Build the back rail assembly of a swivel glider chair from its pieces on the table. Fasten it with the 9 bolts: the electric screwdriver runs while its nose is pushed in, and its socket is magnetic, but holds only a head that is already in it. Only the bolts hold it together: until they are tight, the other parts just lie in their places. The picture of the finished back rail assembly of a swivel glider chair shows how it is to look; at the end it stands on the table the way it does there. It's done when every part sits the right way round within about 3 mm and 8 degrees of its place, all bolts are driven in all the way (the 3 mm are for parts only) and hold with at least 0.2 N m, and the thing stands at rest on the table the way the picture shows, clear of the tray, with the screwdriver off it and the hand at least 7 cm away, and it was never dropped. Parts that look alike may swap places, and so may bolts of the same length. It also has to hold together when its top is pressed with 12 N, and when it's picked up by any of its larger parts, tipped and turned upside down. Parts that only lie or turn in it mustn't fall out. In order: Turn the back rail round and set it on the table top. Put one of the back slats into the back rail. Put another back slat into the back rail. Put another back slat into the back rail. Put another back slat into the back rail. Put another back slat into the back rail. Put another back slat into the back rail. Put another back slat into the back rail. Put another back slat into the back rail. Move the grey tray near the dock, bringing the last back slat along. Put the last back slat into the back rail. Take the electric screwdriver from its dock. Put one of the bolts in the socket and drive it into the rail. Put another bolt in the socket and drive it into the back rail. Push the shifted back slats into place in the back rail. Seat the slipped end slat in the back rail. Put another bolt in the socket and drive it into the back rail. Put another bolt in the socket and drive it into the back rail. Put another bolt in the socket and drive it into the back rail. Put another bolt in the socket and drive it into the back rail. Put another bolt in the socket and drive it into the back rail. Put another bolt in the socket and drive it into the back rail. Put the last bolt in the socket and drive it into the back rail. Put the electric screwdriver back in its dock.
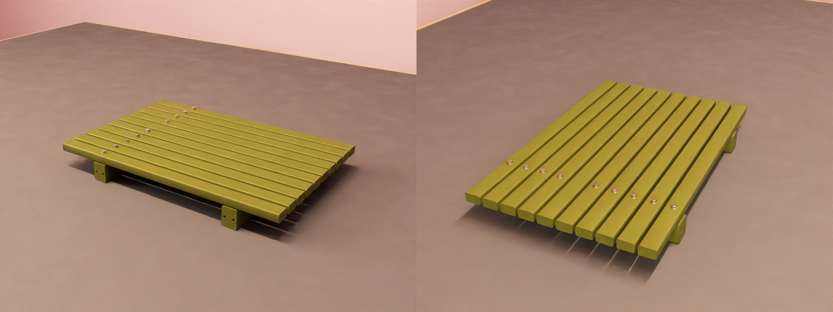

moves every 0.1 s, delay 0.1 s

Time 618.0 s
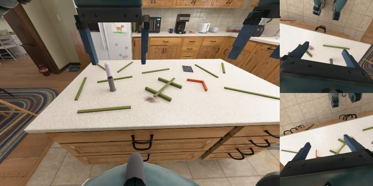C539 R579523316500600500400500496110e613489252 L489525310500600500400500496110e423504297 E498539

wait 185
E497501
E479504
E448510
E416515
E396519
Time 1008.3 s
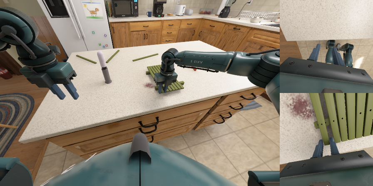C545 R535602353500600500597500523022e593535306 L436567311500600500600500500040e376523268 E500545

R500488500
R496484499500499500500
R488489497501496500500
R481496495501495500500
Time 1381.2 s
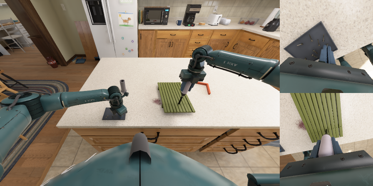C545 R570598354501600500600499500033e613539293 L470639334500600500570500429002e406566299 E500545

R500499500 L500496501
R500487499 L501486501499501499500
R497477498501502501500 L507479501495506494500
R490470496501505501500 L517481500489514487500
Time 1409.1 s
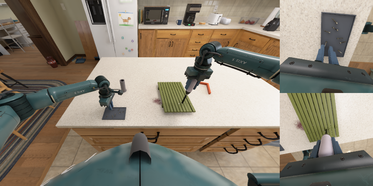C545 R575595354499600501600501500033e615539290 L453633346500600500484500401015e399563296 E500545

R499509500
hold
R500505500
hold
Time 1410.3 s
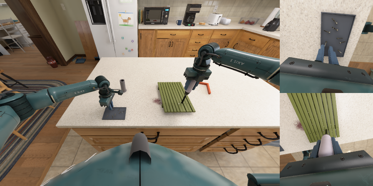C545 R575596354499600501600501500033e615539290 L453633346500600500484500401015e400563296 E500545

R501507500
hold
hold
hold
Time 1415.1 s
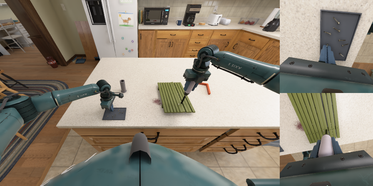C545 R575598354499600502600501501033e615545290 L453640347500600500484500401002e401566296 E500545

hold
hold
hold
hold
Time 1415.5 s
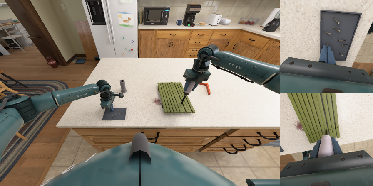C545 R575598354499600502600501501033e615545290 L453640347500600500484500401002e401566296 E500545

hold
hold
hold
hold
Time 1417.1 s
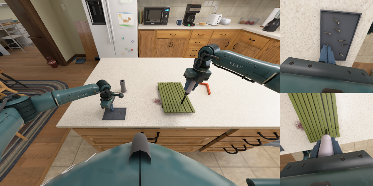C545 R575597354499600501600501501033e615544290 L453640346500600500484500401002e401566296 E500545

hold
hold
hold
hold
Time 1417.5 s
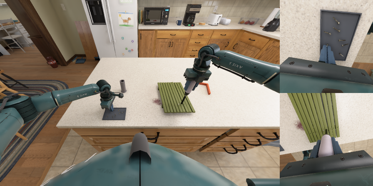C545 R575597354499600501600501501033e615544290 L453640346500600500484500401002e401566296 E500545

hold
hold
hold
hold
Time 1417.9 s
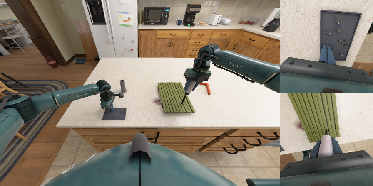C545 R575597354499600501600501501033e615544290 L453640346500600500484500401002e401566296 E500545

hold
hold
hold
hold
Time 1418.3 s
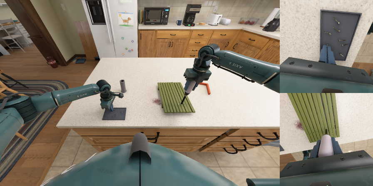C545 R575597354499600501600501501033e615544290 L453640346500600500484500401002e401566296 E500545

hold
hold
hold
hold
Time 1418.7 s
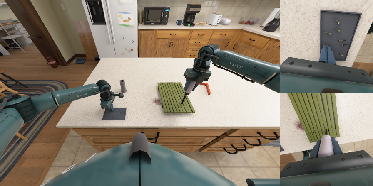C545 R575597354499600501600501501033e615544290 L453640346500600500484500401002e401566296 E500545

hold
hold
hold
hold
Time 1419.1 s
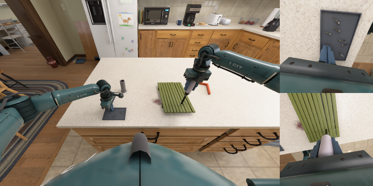C545 R575597354499600501600501501033e615544290 L453640346500600500484500401002e401566296 E500545

hold
hold
hold
hold
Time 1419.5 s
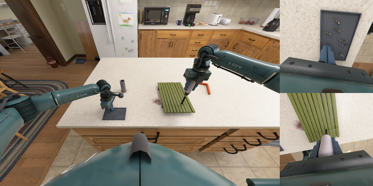C545 R575597354499600501600501501033e615544290 L453640346500600500484500401002e401566296 E500545

hold
hold
hold
hold
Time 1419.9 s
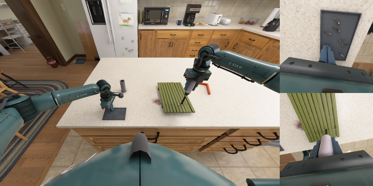C545 R575597354499600501600501501033e615544290 L453640346500600500484500401002e401566296 E500545

hold
hold
hold
hold
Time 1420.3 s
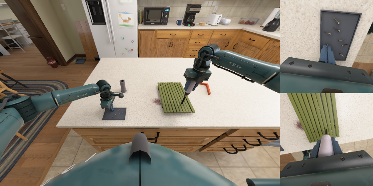C545 R575597354499600501600501501033e615544290 L453640346500600500484500401002e401566296 E500545

hold
hold
hold
hold
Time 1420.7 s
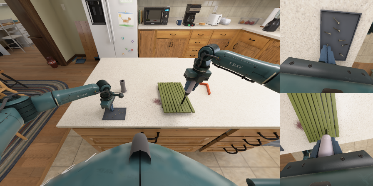C545 R575597354499600501600501501033e615544290 L453640346500600500484500401002e401566296 E500545

hold
hold
hold
hold
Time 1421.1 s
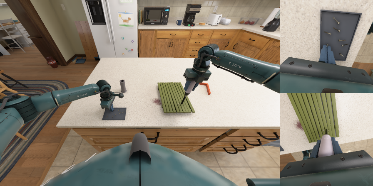C545 R575597354499600501600501501033e615544290 L453640346500600500484500401002e401566296 E500545

hold
hold
hold
hold
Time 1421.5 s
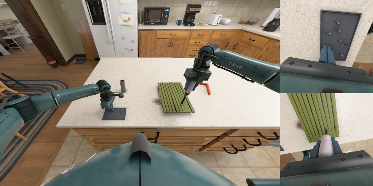C545 R575597354499600501600501501033e615544290 L453640346500600500484500401002e401566296 E500545

hold
hold
hold
hold
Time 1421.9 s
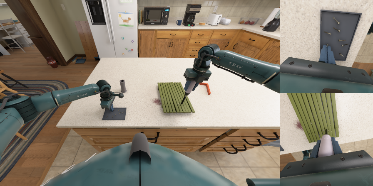C545 R575597354499600501600501501033e615544290 L453640346500600500484500401002e401566296 E500545

hold
hold
hold
hold
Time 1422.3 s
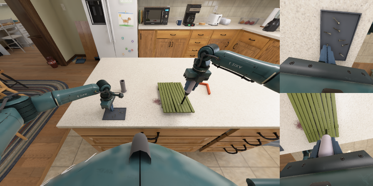C545 R575597354499600501600501501033e615544290 L453640346500600500484500401002e401566296 E500545

hold
hold
hold
hold
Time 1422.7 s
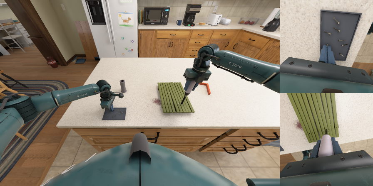C545 R575597354499600501600501501033e615544290 L453640346500600500484500401002e401566296 E500545

hold
hold
hold
hold
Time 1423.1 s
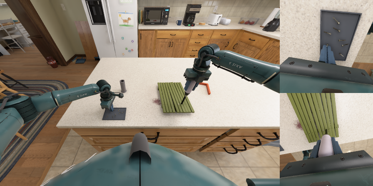C545 R575597354499600500600501501033e615544290 L453640346500600500484500401002e401566296 E500545

hold
hold
hold
R500502501
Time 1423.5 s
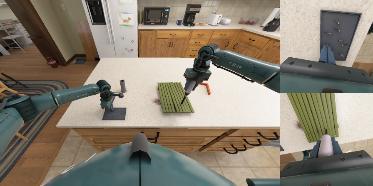C545 R575597354499600501600501501033e615544290 L453640346500600500484500401002e401566296 E500545

R500501501
hold
hold
hold
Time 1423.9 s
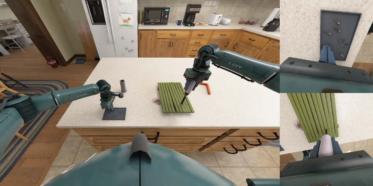C545 R575597354499600500600501501033e615544290 L453640346500600500484500401002e401566296 E500545

hold
R501502501
R500501500
hold
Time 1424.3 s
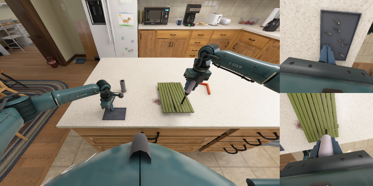C545 R575597354499600500600501501033e615544290 L453640346500600500484500401002e401566296 E500545

R500501501
hold
hold
hold
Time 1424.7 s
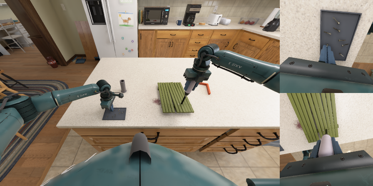C545 R575597354499600500600501501033e615544290 L453640346500600500484500401002e401566296 E500545

hold
hold
hold
hold
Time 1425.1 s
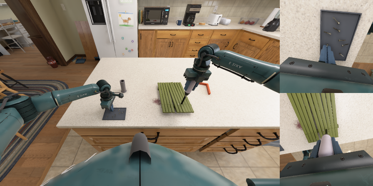C545 R575597354499600500600501501033e615544290 L453640346500600500484500401002e401566296 E500545

hold
hold
hold
hold
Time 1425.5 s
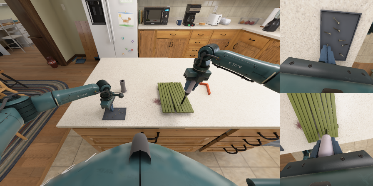C545 R575597354499600500600501501033e615544290 L453640346500600500484500401002e401566296 E500545

hold
hold
R501502501
hold
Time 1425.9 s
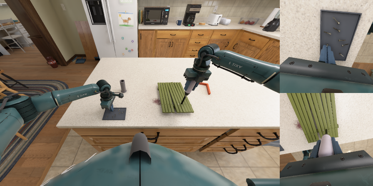C545 R575597354499600500600501501033e615544290 L453640346500600500484500401002e401566296 E500545

hold
hold
hold
R500501500
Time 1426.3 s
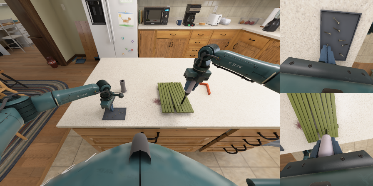C545 R575597354499600500600501501033e615545290 L453640346500600500484500401002e401566296 E500545

hold
hold
hold
hold
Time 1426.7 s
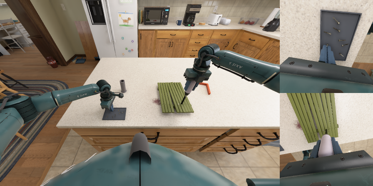C545 R575597354499600501600501500033e615545290 L453640346500600500484500401002e401566296 E500545

hold
hold
R501502501
R500501501
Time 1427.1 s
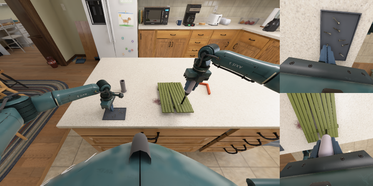C545 R575597354499600501600501501033e615544290 L453640346500600500484500401002e401566296 E500545

R500501501
hold
hold
hold
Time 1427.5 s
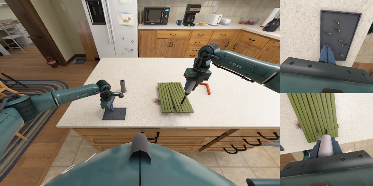C545 R575597354498600500600502500033e615545290 L453640346500600500484500401002e401566296 E500545

hold
hold
hold
hold
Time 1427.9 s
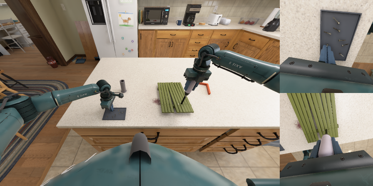C545 R575597354498600500600502501033e615545290 L453640346500600500484500401002e401566296 E500545

hold
hold
hold
hold
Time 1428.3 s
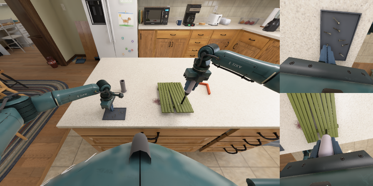C545 R575597354499600500600501501033e615544290 L453640346500600500484500401002e401566296 E500545

hold
hold
hold
hold
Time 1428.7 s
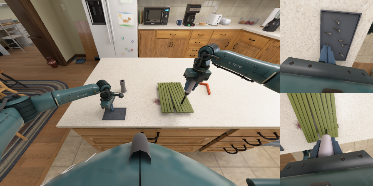C545 R575597354499600500600501500033e615544290 L453640346500600500484500401002e401566296 E500545

hold
hold
hold
hold
